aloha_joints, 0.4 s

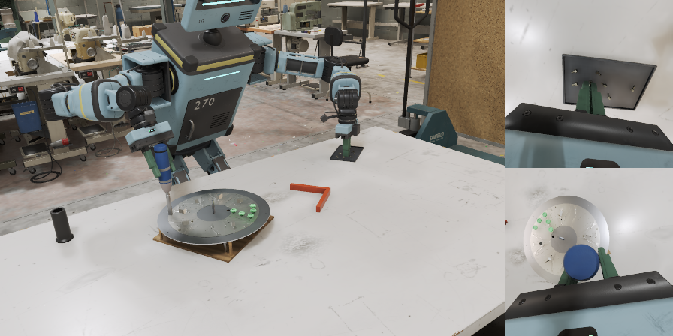R joints 113 88 -76 113 -101 69 -153, 508 -482 187, 50 0 -86, 0 -100 0, 34. L joints 107 48 -88 95 -100 82 -115, 539 270 15, 1 0 -100, -28 96 -1, 2. Torso joints 356. Base. Camera 1489 -1026 645, -69 60 -39, 67 74 -6
[1.865, 0.830, -1.543, 1.657, -1.744, 1.433, -2.012, 0.02, 1.980, 1.538, -1.321, 1.970, -1.756, 1.211, -2.676, 0.31, 0.356, 0.000, 0.000, 0.000]

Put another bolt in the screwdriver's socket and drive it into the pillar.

[1.865, 0.830, -1.543, 1.657, -1.744, 1.433, -2.012, 0.00, 1.984, 1.535, -1.315, 1.966, -1.749, 1.223, -2.679, 0.00, 0.356, 0.000, 0.000, 0.000]
